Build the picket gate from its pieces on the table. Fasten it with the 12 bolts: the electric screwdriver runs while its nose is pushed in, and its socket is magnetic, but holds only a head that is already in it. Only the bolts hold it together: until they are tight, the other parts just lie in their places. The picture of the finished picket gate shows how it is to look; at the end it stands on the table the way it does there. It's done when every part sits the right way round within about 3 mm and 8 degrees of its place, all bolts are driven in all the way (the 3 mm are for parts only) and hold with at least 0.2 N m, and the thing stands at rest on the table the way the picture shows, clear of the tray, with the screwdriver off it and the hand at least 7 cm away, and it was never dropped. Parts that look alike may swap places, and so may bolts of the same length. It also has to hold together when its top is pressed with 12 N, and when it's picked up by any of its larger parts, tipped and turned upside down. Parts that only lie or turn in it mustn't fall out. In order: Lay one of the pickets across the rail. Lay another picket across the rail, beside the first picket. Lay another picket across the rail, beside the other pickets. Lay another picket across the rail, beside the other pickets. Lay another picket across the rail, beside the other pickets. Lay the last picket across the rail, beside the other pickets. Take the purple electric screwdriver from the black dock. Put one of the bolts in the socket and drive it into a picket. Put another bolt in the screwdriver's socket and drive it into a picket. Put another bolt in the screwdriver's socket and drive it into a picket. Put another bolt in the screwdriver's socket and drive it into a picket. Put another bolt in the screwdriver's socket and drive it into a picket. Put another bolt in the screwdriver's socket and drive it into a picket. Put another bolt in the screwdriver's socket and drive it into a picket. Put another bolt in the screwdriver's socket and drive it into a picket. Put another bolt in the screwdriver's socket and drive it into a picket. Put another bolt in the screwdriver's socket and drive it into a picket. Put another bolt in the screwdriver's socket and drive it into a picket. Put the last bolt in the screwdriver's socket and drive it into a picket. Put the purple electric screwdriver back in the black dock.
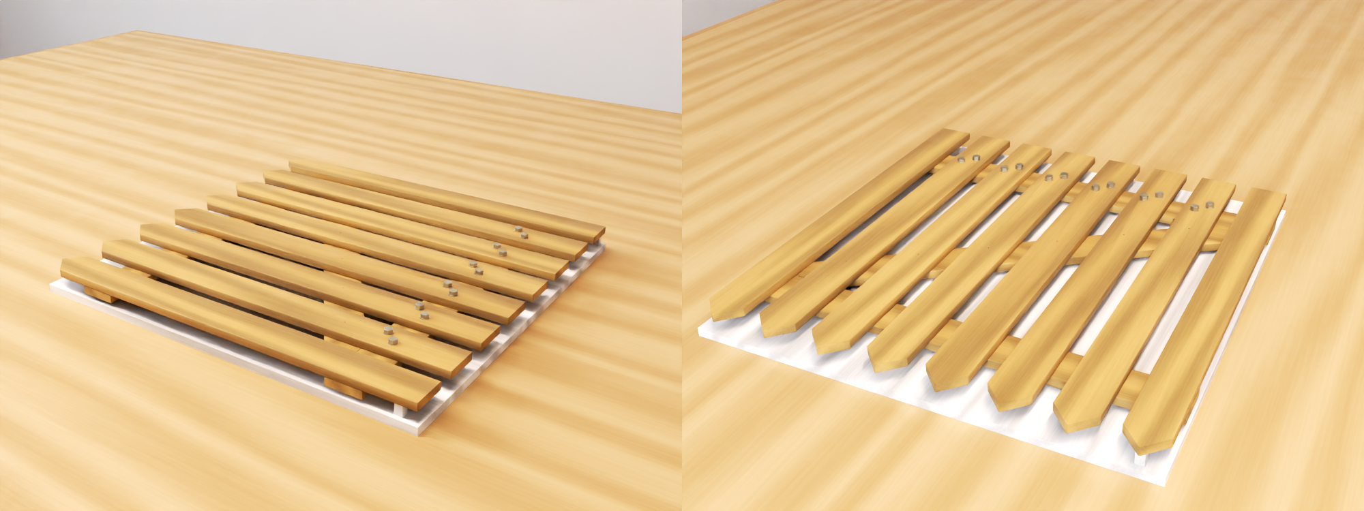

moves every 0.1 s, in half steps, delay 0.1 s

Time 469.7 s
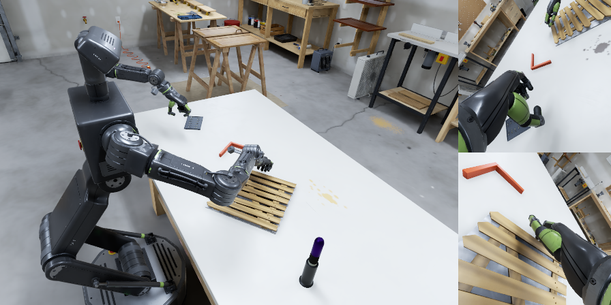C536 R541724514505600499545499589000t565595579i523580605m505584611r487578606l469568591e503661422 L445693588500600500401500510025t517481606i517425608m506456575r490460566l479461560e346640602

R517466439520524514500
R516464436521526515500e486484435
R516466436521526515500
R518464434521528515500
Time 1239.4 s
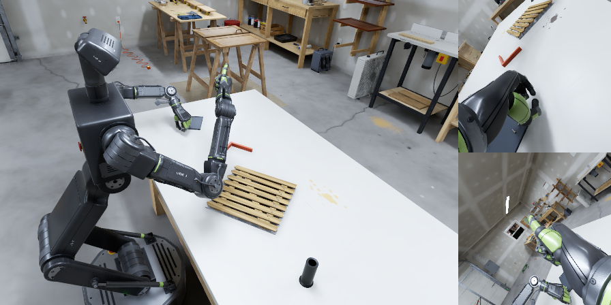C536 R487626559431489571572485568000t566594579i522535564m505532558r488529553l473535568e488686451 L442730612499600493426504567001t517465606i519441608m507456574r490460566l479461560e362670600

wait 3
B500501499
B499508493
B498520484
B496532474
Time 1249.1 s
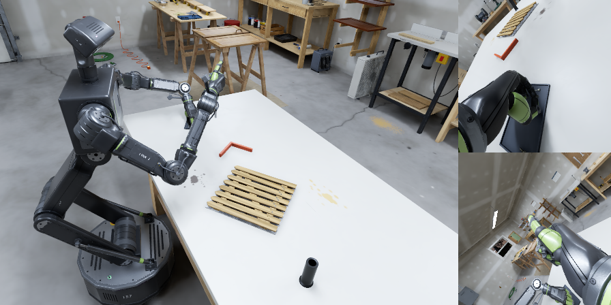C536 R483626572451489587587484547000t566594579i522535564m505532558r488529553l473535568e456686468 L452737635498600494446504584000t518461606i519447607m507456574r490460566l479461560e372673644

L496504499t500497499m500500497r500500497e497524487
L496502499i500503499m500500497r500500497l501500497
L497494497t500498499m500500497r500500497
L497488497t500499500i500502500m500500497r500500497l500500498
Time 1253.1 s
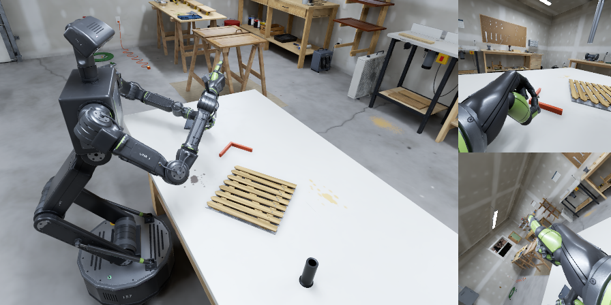C536 R483627572451489586587484547000t566594579i522535564m505532558r488529553l473535568e457684466 L486710588553553434416545469000t518461606i519448608m507456569r490459561l478460556e372681640

L510486456477476497500t500498499
L510484456474476494500e512546466
L507488457471476492500
L507488459472478490500
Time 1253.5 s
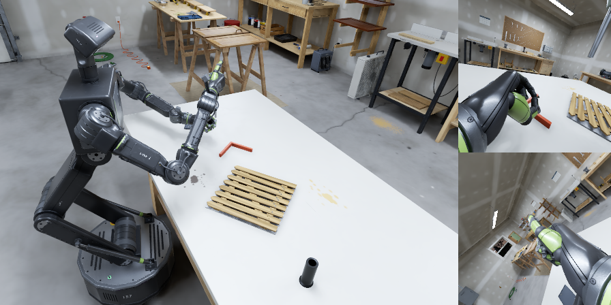C536 R483626572451489586587484547000t566594579i522535564m505532558r488529553l473535568e457684466 L489707580565541436424540449000t518461606i519448608m507456569r490459561l478460556e375685637

R498498499500500500500 L505488463470480489500
L504490464469480487500
L502492466469480487500
R497496497 L502492466470482486500
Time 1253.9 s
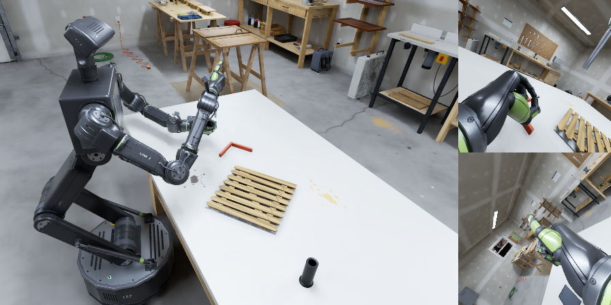C536 R483627573451488586587484547000t566594579i522535564m505532558r488529553l473535568e457684466 L490705573577522440437532430000t518461606i519448608m507456569r490459561l478460556e376697625

L503492468470482486500
L503492468469482485500
L503494468467484486500
L503494468467486486500
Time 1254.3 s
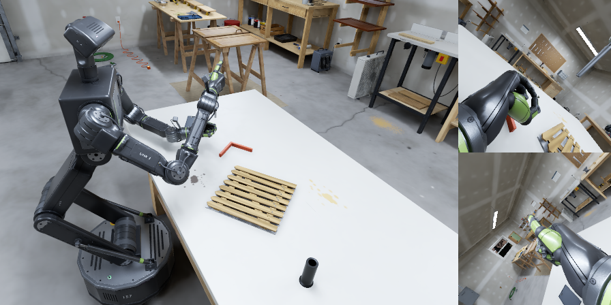C536 R483627573451488586587484547000t566594579i522535564m505532558r488529553l473535568e457684466 L492703566586500449450520416000t518461606i519448608m507456569r490459561l478460556e376708610

L500492472470486486500
R497498500 L499494473473486486500
L499494479479490491500
L500496487487494494500
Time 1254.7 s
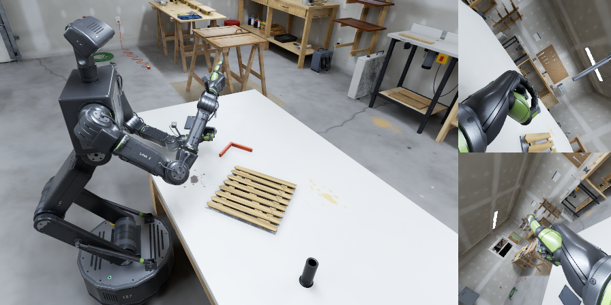C536 R483627572451488586587484547000t566594579i522535564m505532558r488529553l473535568e457684466 L492701561590480461461505408000t518461606i519448608m507456569r490459561l478460556e378713596

R498496499
L498498499
hold
hold
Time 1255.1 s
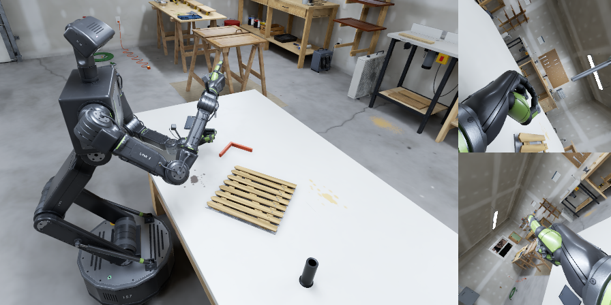C536 R483627573451488586587484547000t566594579i522535564m505532558r488529553l473535568e457684466 L493701559590476464463501407000t518461606i519448608m507456569r490459561l478460556e379714593

hold
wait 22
R496500499498498499500
R494510498498492499500
R494522495500484500500
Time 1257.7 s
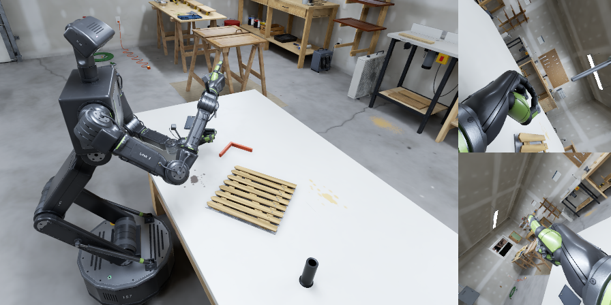C536 R482627572450489586586484548000t566594579i522535564m505532558r488529553l473535568e457684466 L493701559590476464463501407000t518461606i519448608m507456569r490459561l478460556e379714593

R492538491500474500500
R486548489498466499500
R486552489498462499500
R486548489500464500500
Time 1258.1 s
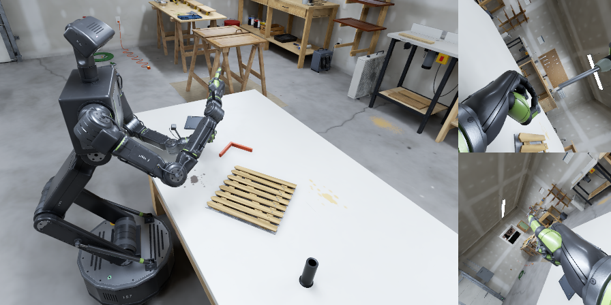C536 R480636570434489574575485565000t566594579i522535564m505532558r488529553l473535568e455687467 L493701559590476464463501407000t518461606i519448608m507456569r490459561l478460556e379714593

R489536491501472498500
R492524494500480497500
R495512496
R497506497
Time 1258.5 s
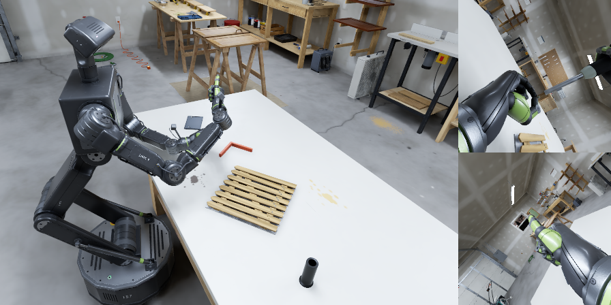C536 R478644568421488561562484577000t566594579i522535564m505532558r488529553l473535568e453689472 L493701559590476464463501407000t518461606i519448608m507456569r490459561l478460556e379714593

hold
R497500500 Li500501500
R497500500
R497500500
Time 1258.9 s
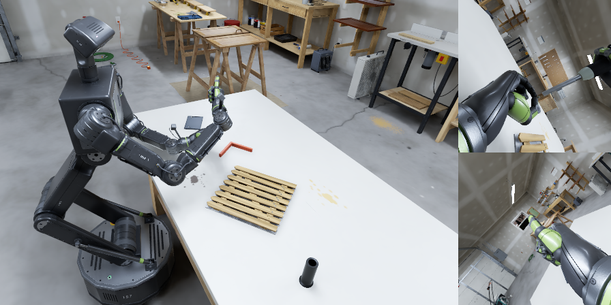C536 R478645568421488560562484577000t566594579i522535564m505532558r488529553l473535568e453689472 L493701559590476464463501407000t517461606i519448608m507456569r490459561l478460556e379714593

hold
hold
hold
Li500502499
hold
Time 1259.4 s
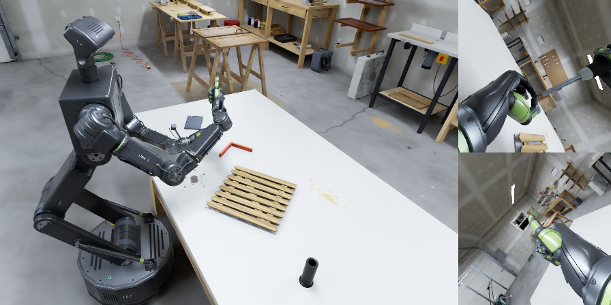C536 R478645568421488560562484577000t566594579i522535564m505532558r488529553l473535568e452689472 L493701559590476464463501407000t517461606i519448608m507456569r490459561l478460556e379714593

hold
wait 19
R500498500500504500500
R503502503500518500500
R505504504498526499500
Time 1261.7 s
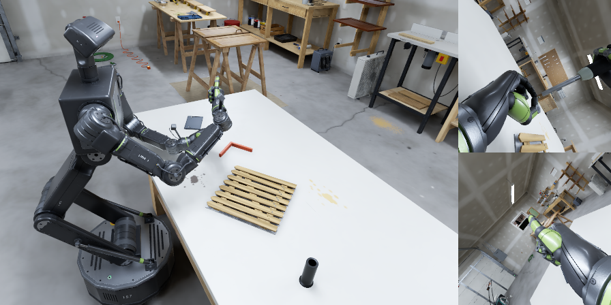C536 R478645568422488561562484577000t566594579i522535564m505532558r488529553l473535568e452690472 L493701559590476464463501407000t517461606i519448608m507456569r490459561l478460556e379714593

R502502501500518497500
R500500500
R500502500500502500500
R497500500
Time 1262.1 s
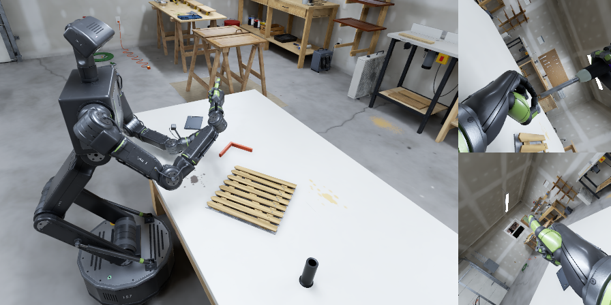C536 R480646569430489571571484568000t566594579i522535564m505532558r488529553l473535568e450692469 L493701559590476464463501407000t517461606i519448608m507456569r490459561l478460556e379714593

hold
hold
hold
R498496499
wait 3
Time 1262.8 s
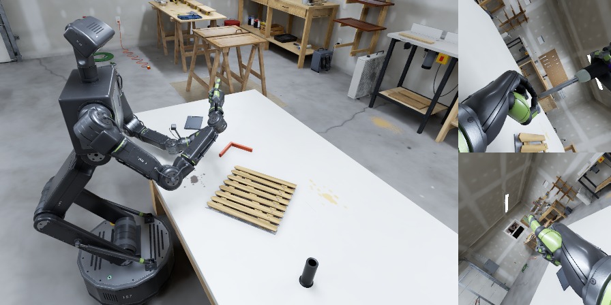C536 R480647569430488571572484568000t566594579i522535564m505532558r488529553l473535568e450693469 L493701559590476464463501407000t517461606i519448608m507456569r490459561l478460556e379714593

Lt501499500
hold
hold
Lt500498499
hold
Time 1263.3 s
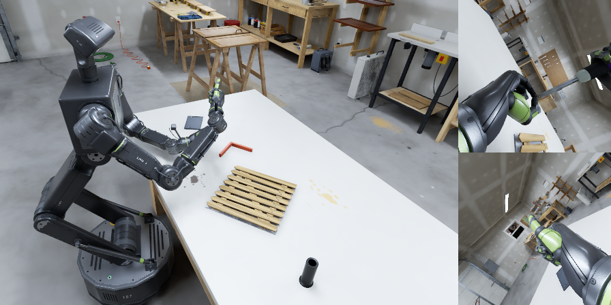C536 R480647569430488571572484568000t566594579i522535564m505532558r488529553l473535568e450693469 L493701559590476464463501407000t518461606i519448608m507456569r490459561l478460556e379714593

R498498499
R498502499
R498506499
R498506499
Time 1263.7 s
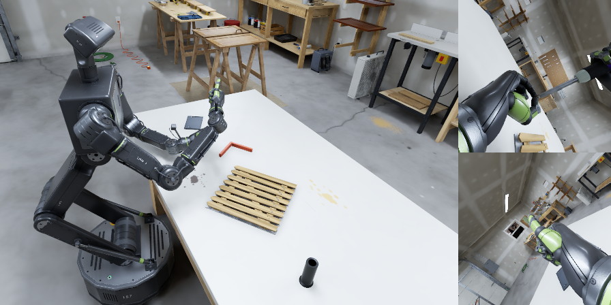C536 R480647569430488571572484568000t566594579i522535564m505532558r488529553l473535568e450693469 L493701559590476464463501407000t518461606i519448608m507456569r490459561l478460556e379714593

hold
R497500500
R497498500
R497496500
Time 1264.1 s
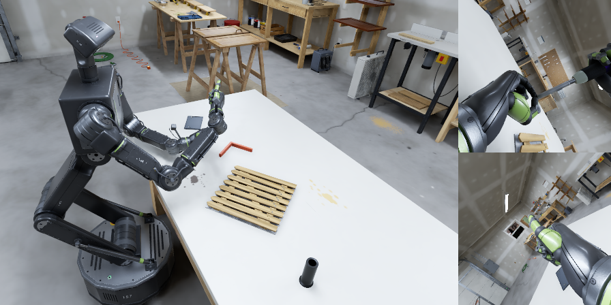C536 R480648569430488571572484568000t566594579i522535564m505532558r488529553l473535568e449693469 L493701559590476464463501407000t517461606i519448608m507456569r490459561l478460556e379714593

R497492497
R497488497
R498486499
R497484500
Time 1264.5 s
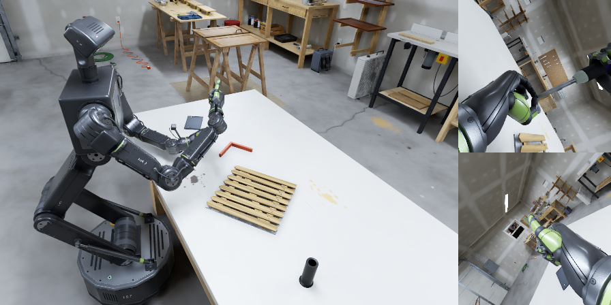C536 R480647569430488571572484568000t566594579i522535564m505532558r488529553l473535568e449693469 L493700559590476464463501407000t518461606i519448608m507456569r490459561l478460556e379714593

R497484500
hold
hold
hold
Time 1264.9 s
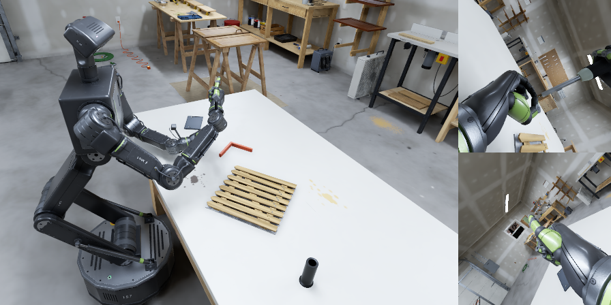C536 R480645569430488571572484568000t566594579i522535564m505532558r488529553l473535568e450692469 L493701559590476464463501407000t518460606i519448608m507456569r490459561l478460556e379714593

hold
hold
hold
hold
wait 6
